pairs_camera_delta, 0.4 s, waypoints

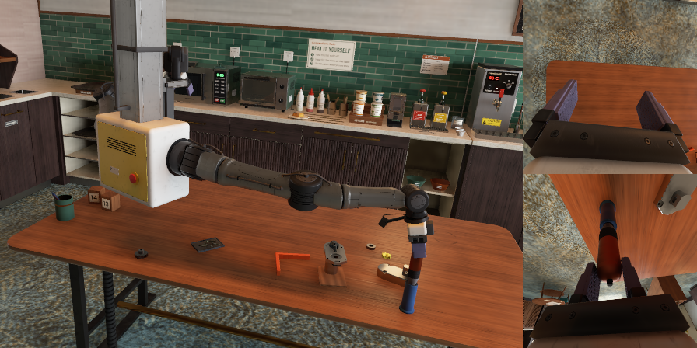R 490 237 1378, 18 95 24, 29 -29 91, 36. L -392 -412 2174, 17 61 77, 92 17 -34, 94. Base. Camera 867, 6 -94 -33

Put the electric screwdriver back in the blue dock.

R: position x=+0 y=+3 z=+1 grip=-36 | L: position x=+0 y=+0 z=+0
